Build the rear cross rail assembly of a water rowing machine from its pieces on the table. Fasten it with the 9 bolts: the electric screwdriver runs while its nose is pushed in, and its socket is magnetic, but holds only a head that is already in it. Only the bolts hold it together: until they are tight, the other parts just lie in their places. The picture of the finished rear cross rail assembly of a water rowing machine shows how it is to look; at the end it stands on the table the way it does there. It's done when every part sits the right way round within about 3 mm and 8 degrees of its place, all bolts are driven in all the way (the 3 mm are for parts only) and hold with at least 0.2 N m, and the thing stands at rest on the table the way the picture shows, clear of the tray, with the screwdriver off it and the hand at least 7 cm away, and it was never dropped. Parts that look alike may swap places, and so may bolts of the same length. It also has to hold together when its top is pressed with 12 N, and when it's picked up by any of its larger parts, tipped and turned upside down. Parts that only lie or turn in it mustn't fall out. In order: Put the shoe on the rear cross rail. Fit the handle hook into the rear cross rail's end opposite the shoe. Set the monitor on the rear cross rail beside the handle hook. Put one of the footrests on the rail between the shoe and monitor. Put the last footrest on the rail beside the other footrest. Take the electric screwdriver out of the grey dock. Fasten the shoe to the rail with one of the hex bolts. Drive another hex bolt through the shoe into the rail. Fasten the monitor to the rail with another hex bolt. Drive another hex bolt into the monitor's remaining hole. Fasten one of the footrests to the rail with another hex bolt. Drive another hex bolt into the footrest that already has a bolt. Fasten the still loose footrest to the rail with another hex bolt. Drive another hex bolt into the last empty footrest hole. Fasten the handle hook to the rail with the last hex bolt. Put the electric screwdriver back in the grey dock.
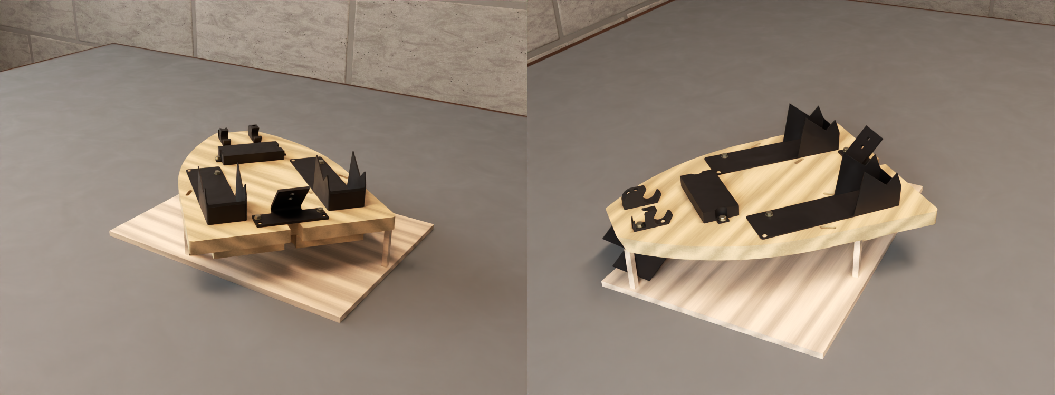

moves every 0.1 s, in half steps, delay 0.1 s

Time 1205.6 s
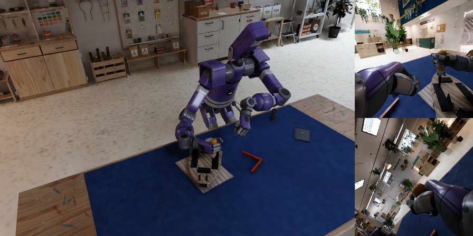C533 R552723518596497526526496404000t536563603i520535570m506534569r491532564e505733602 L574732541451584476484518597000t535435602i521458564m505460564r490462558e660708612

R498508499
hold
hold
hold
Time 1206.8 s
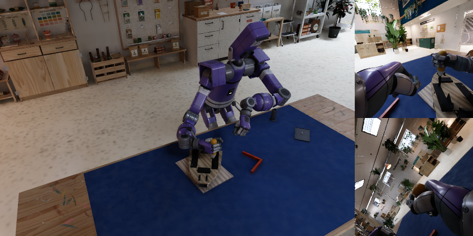C533 R553723518596497526526496404000t536563603i520535570m505534569r491532564e510737602 L574732541451584476484518597000t535435602i521458564m505460564r490462558e660708612

hold
hold
hold
R499508497
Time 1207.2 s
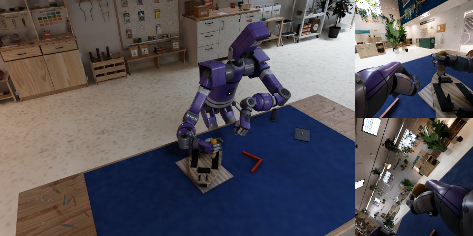C533 R553723518596497526526496404000t536563603i520535570m505534569r491532564e510737601 L574732541451584476484518597000t535435602i521458564m505460564r490462558e660708612

hold
hold
R498508499
hold
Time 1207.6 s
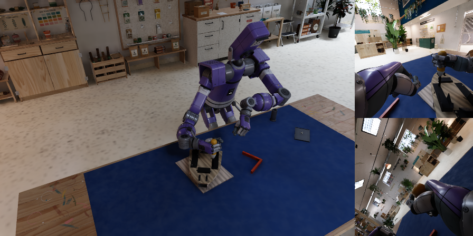C533 R553723518596497526526496404000t536563603i520535570m505534569r491532564e510736601 L574732541451584476484518597000t535435602i521458564m505460564r490462558e660708612

hold
hold
hold
Rr500509489
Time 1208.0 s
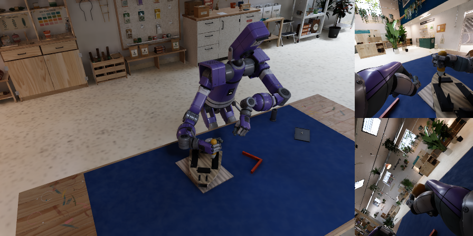C533 R552723518596497527526496404000t536563603i520535570m505534569r491531563e510737601 L574732541451584476484518597000t535435602i521458564m505460564r490462558e660708612

R499508497
hold
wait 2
R498510499m500511492
Rr499509490
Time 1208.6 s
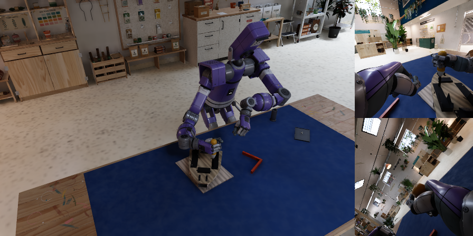C533 R552723518596497526526496404000t536563603i520535570m505534569r491532563e511737601 L574732541451584476484518597000t535435602i521458564m505460564r490462558e660708612

hold
hold
hold
Re518508495
R501502498
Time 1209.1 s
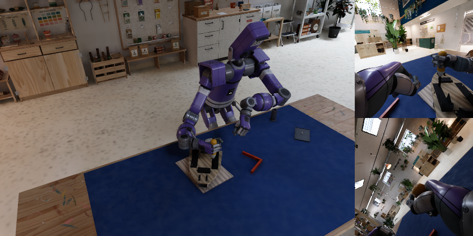C533 R552724518596497526526496404000t536563603i520535570m506534570r491532564e511737601 L574732541451584476484518597000t535435602i521458564m505460564r490462558e660708612

R501496498
R500496500
hold
R500506500
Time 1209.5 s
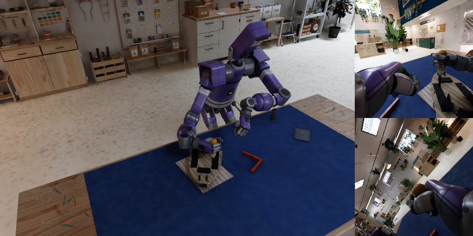C533 R552723518596497526526496404000t536563603i520535570m506534570r491532564e512737601 L574732541451584476484518597000t535435602i521458564m505460564r490462558e660708612

R499512497
R499514497
R499512497
hold
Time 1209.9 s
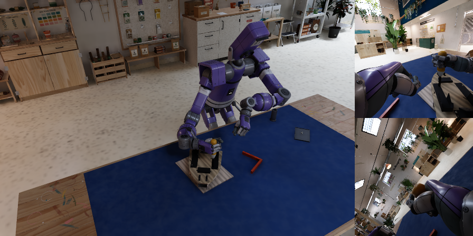C533 R552724518596497527526496404000t536563603i520535570m506534569r491531563e513737601 L574732541451584476484518597000t535435602i521458564m505460564r490462558e660708612

hold
hold
hold
hold
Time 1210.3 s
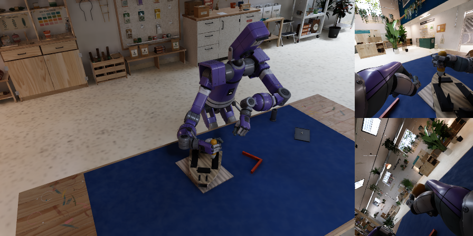C533 R552724518596497526526496404000t536563603i520535570m506534570r491532564e513737601 L574732541451584476484518597000t535435602i521458564m505460564r490462558e660708612

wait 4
R501508498502500501500
R505508497501500503500
R511508497502500507500
R514506496503500509500
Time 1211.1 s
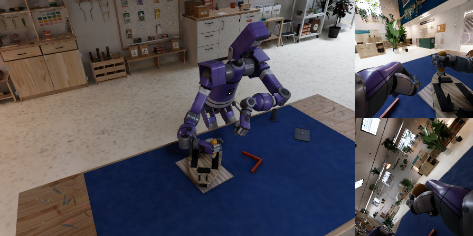C533 R553724518596498526526496404000t536563603i520535570m506534570r491532564e512737601 L574732541451584476484518597000t535435602i521458564m505460564r490462558e660708612

R516506495503500511500
R516506497503500511500m499510491
R513504498501500511500
R509504497502500507500
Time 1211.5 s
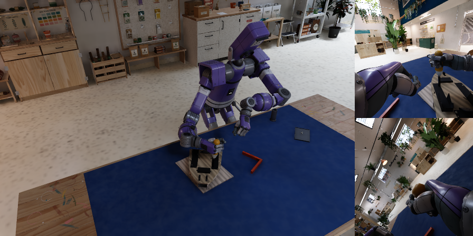C533 R556724518596505526526500403000t536563603i520535570m505534570r491532564e511737601 L574732541451584476484518597000t535435602i521458564m505460564r490462558e660708612

R505502497
R496498499501500498500
R491494501497500495500
R489492503498500493500
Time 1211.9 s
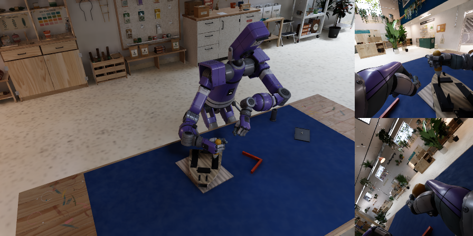C533 R557724517596507526526502403000t536563603i520535570m505534569r491532564e511736601 L574732541451584476484518597000t535435602i521458564m505460564r490462558e660708612

R487490502497500491500
R482488503497498489500
R480488502497500489500m500511492
R487490502496500492500
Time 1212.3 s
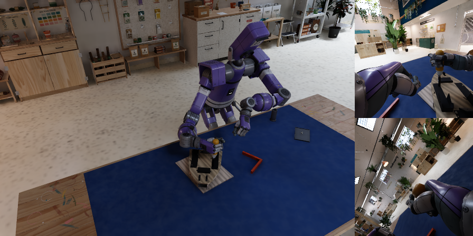C533 R554723518596500526526499404000t536563603i520535570m505534569r491532564e512737601 L574732541451584476484518597000t535435602i521458564m505460564r490462558e660708612

R491496501497500495500
Rm501510491
hold
hold
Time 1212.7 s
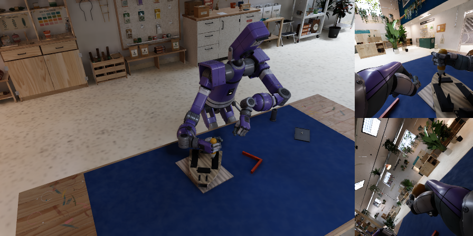C533 R552721518596496526526496404000t536563603i520535570m505534570r491532564e512737601 L574732541451584476484518597000t535435602i521458564m505460564r490462558e660708612

hold
Rr500509489
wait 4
Ri501509488m499511492
hold
hold
hold
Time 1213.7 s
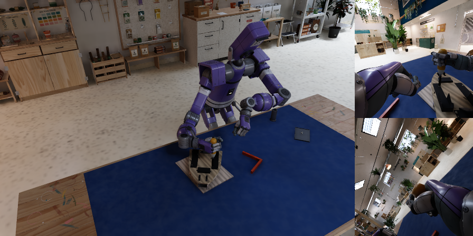C533 R552721518596496526526496404000t536563603i520536570m505534569r491532564e512737601 L574732541451584476484518597000t535435602i521458564m505460564r490462558e660708612

Rr499509489
hold
Rm500510491
hold
Ri501508487
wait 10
Rm501511492
hold
hold
hold
hold
Ri502508487m500510491
hold
hold
hold
hold
Rm499510491r500509490
Ri501508487
hold
hold
hold
Rr499509490
R500496500m500511492 L502500501
R499482502 L515498501505502497500
R501464503 L529498501511504493500
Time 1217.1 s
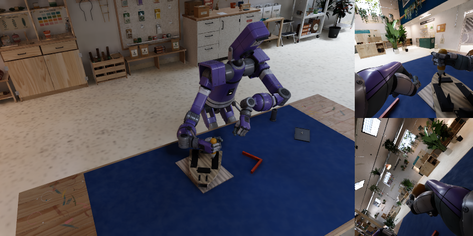C533 R552721518596496526526496404000t536563603i520536570m505534569r491532564e512737601 L574732541451584476484518597000t535435602i521458564m505460564r490462558e660708612

R503444503 L554502501521506488500
R505430504 L573508503526510483500
R519424513500498500500 L586512507530512485500
R537424523m500510491 L593516512534514486500e549462512
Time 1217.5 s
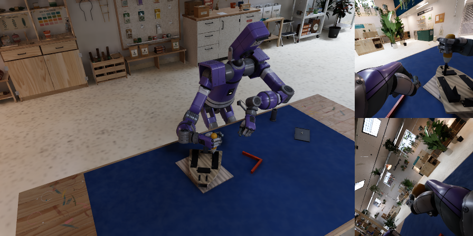C533 R553711518596496526526496404000t536563603i520536570m505534570r491532564e510735600 L584733542457590489490507599000t535435602i521458564m505460564r490462558e666702612

R558426534500496500500 L595518519535516490500
R569430541499496502500 L594520522531516495500
R577436546499496502500 L592522526528516503500
R579446549500496500500 L591522525525514506500
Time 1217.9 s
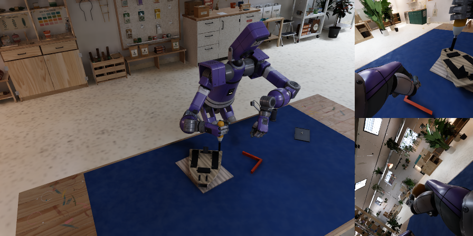C533 R563696525596496529529496404000t536563603i520536570m505534569r491532564e509735600 L604737546464592515500484599000t535435602i521458564m505460564r490462558e676697616

R584454553500494500500 L592526526522514511500e544508538
R586464553500494500500 L593528524518512516500
R589476555500494500500 L596528523513510519500
R595488558500494500500r500509489 L598528524506508521500
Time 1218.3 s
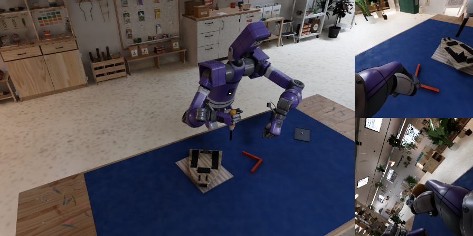C533 R580686536595496532532497405000t536563603i520536570m505534569r491532564e510736601 L622742552459585532511470595000t535435602i521458564m505460564r490462558e685699624

R594506560500494500500 L594528520499504523500
R595520558500496500500 L594528516494502523500
R593534556500496500500r499509489 L589524512491500520500
R586542551500494500500 L577518508488498517500
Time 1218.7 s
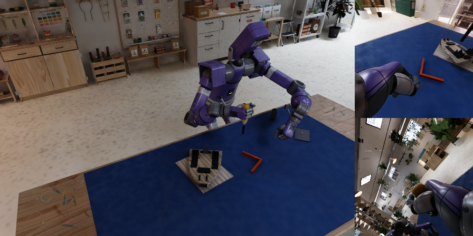C533 R600687548593495536536497407000t536563603i520536570m505534569r491532564e514739602 L642748557448578535520471594000t535435602i521458564m505460564r490462558e692705635

R579552549 L555512505490496511500e514508528
R575560548499496502500 L537510504494496506500
R572570549499496502500 L518504502497498503500
R569576546499496502500 L506502502499500502500
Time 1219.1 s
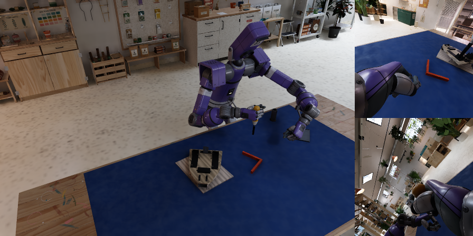C533 R617697559592494539539497408000t536563603i520536570m505534569r491532564e522745608 L654750558440575528520480596000t535435602i521458564m505460564r490462558e695708641

R564578542499496502500e536528550
R559578538499496502500
R553570532
R544558525499498502500i501508487
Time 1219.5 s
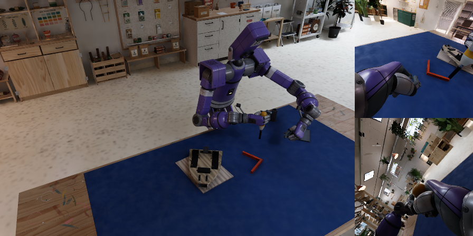C533 R631713568591494542542497409000t536563603i520536570m505534569r491532564e529751618 L655751558439574528520480596000t535435602i521458564m505460564r490462558e695708642

R530540516
R516524508499498502500
R508512502
hold
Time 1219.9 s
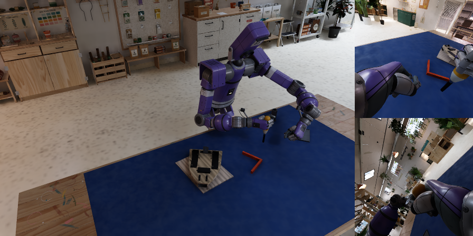C533 R638723572590495543543497410000t536563603i520535570m505534569r491532564e533752622 L655751558439574528520480596000t535435602i521458564m505460564r490462558e695708642

hold
hold
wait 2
B500502500
B500505500
